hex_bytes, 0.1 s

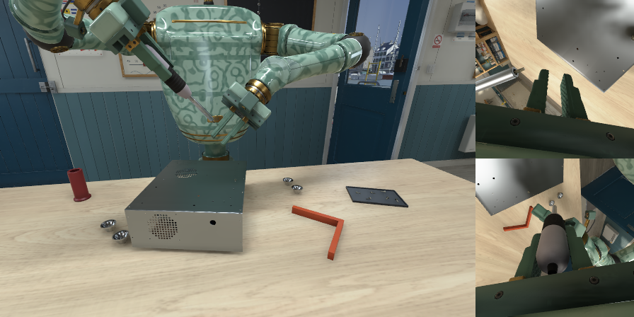R -141 -14 465, 52 74 43, -8 -45 89, 31. L -42 133 498, -63 65 -42, 76 63 -16, 18. Base. Camera 364, 0 35 94, 100 1 0

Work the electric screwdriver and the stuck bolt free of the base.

85E7BC81A84A88374FFFF82684481D75786A77AD60800800800
